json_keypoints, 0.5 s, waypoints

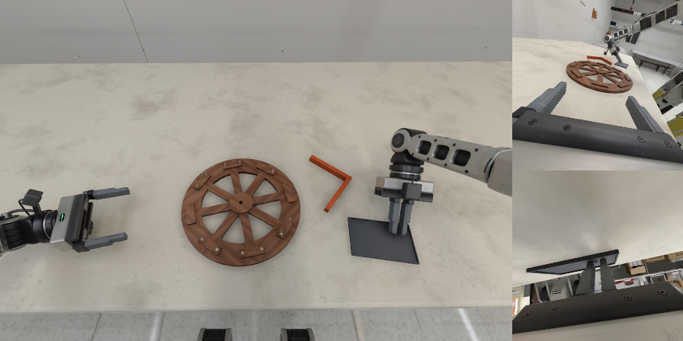R 338 -341 18, -77 11 -63, -13 -99 0, 11. L 354 309 65, 27 -96 -11, -96 -27 0, 109. Base. Head 0 53. Camera 114 0 547, 60 0 -80, 0 -100 0
{"right": {"points": [430.5, -354.3, 94.1, 340.4, -326.0, 18.4, 336.2, -356.8, 18.3]}, "left": {"points": [321.7, 423.4, 77.9, 292.4, 291.0, 65.3, 416.3, 326.4, 65.0]}, "base": [0.0, 0.0, 0.000], "head": [0.001, 0.925]}

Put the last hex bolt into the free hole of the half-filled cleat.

{"right": {"points": [430.8, -352.5, 99.9, 340.5, -329.5, 23.7, 337.9, -349.4, 23.4]}, "left": {"points": [321.8, 423.3, 77.8, 292.6, 290.8, 65.3, 416.5, 326.2, 64.9]}, "base": [-0.1, 0.0, 0.000], "head": [0.000, 0.925]}
